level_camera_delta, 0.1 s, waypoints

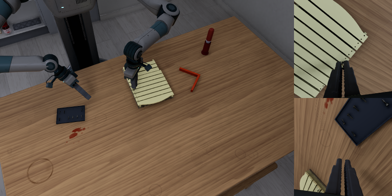R -298 1069 742, 55 82 -16, -57 50 65, 8. L -49 1048 805, 0 100 0, -39 0 -92, 6. Base. Camera 1133, 2 82 57, 100 -2 0

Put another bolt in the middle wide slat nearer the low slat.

R447505469463468534501 L531518501500519499497 B500499500
